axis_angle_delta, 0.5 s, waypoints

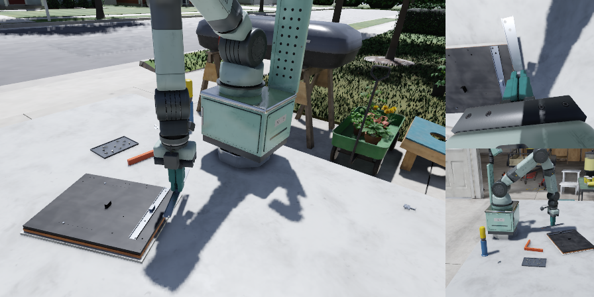R 372 39 85, -1 0 -100, -52 86 0, 7. Camera 778 489 527, -70 -53 -48, -61 79 3

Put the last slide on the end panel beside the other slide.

position: 7.3 -7.5 -1.4; rotation: -0.08 -0.05 -0.99 5.6; gripper: 0.0
